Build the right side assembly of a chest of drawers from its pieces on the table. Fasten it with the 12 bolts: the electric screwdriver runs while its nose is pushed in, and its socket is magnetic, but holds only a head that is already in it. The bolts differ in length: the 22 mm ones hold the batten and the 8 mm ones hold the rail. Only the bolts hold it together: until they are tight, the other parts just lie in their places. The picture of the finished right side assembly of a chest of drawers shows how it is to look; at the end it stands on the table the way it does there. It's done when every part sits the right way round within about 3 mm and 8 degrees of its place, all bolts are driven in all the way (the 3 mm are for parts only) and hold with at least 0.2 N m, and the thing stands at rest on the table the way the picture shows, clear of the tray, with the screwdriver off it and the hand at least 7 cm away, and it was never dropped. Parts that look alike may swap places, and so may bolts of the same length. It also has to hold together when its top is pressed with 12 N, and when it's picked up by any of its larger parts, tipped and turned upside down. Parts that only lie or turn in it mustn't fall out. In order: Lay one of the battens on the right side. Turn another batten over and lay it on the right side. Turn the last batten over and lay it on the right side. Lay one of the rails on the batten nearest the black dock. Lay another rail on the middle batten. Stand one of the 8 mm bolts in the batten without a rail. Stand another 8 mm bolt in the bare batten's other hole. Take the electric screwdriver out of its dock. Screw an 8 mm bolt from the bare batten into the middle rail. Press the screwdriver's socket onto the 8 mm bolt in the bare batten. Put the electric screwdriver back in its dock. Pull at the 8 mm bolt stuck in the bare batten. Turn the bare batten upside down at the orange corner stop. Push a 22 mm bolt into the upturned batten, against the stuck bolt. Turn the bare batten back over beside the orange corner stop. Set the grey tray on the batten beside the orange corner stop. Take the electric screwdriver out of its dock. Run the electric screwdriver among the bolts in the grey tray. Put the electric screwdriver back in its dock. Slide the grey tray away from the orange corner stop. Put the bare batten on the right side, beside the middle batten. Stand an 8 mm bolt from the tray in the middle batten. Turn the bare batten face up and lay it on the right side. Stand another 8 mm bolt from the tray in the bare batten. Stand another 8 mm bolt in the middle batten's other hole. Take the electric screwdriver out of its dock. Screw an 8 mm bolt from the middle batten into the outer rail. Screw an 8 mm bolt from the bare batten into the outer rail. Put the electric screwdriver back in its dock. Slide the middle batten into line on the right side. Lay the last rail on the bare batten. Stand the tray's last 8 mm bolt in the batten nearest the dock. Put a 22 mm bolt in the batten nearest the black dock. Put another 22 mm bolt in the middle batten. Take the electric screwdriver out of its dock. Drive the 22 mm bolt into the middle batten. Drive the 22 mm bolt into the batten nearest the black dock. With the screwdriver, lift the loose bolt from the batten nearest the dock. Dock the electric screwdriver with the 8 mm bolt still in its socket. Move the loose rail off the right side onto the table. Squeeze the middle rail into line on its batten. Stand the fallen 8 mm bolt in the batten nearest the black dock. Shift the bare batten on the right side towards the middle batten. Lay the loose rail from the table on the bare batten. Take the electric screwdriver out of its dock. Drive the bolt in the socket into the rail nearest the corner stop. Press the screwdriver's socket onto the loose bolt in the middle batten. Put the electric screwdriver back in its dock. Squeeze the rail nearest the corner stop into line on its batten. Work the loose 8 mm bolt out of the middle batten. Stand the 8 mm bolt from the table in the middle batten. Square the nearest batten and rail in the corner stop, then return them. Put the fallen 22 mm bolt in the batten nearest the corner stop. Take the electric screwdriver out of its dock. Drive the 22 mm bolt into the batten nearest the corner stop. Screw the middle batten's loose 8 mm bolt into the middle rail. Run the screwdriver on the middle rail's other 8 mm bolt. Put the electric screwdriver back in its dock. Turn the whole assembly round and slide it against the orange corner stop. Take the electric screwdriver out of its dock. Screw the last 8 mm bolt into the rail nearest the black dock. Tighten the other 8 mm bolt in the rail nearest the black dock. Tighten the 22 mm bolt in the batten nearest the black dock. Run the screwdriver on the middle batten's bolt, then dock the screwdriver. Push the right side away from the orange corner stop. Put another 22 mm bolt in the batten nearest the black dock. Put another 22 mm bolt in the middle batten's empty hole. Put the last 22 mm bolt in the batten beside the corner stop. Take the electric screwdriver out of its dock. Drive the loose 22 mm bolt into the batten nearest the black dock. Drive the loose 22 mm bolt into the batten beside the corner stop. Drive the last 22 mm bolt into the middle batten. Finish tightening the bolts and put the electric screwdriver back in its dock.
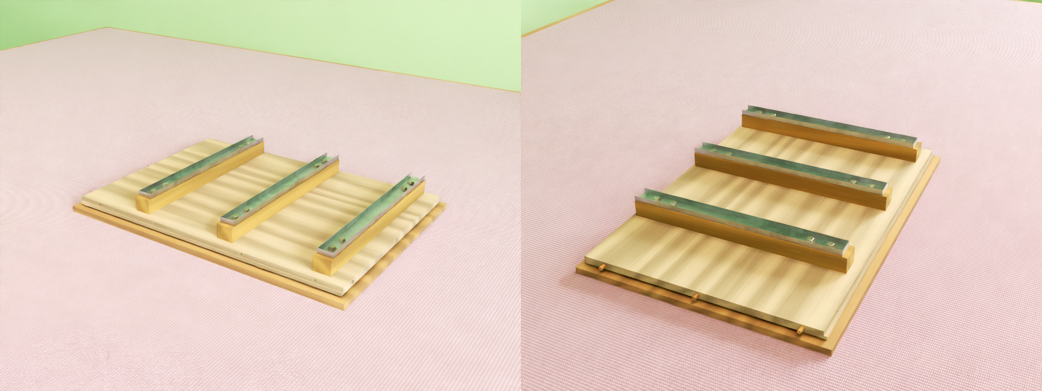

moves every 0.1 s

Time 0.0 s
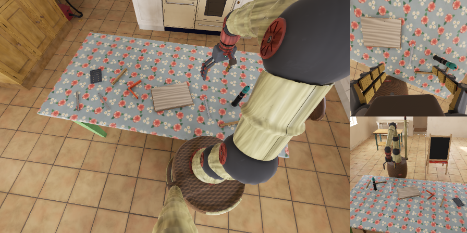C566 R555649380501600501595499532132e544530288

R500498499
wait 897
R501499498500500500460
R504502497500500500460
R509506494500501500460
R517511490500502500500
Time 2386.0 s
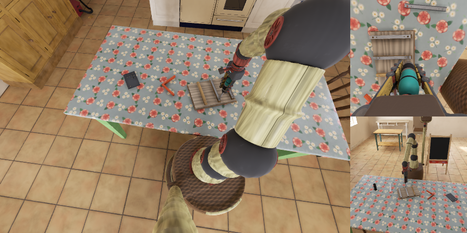C566 R578674375500600500525500403034e553537300

hold
hold
hold
hold
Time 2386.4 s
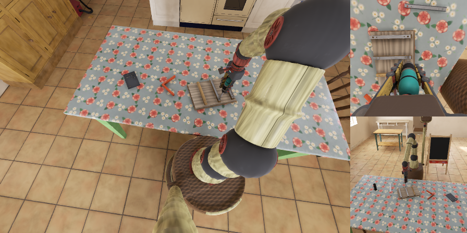C566 R577674375501600500525500403034e553537299

hold
hold
hold
hold
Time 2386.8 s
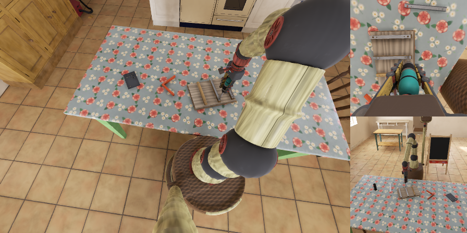C566 R577674375500600500525500403034e553537299

hold
hold
hold
hold
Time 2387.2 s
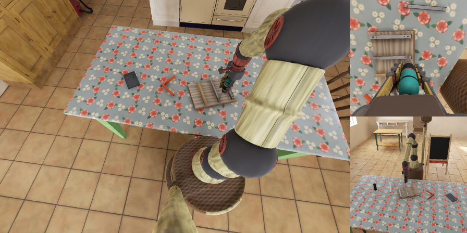C566 R577674375500600500525500403034e553537299

hold
hold
hold
hold
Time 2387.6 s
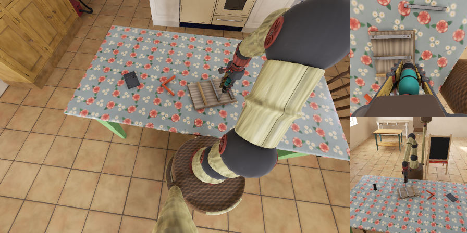C566 R577674375500600500525500403034e553537299

hold
hold
hold
hold
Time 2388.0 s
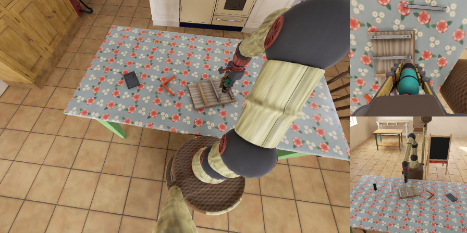C566 R577674375500600500525500403034e553537299

hold
hold
hold
hold
